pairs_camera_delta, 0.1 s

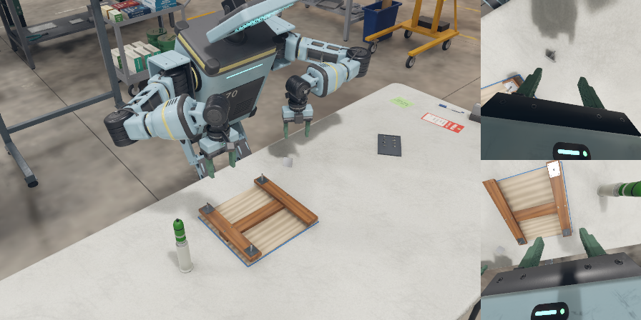R -57 26 1364, 5 80 60, -79 40 -47, 70. L 220 -101 1739, 5 79 61, 100 -8 2, 70. Base. Camera 1122, -4 -80 -60

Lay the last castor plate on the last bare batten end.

R: position x=+0 y=+0 z=+0 | L: position x=-23 y=+19 z=+10 rotation rx=+0.7 ry=+14.9 rz=+11.9 | base forward=+0 left=+0 turn_left=+0.0
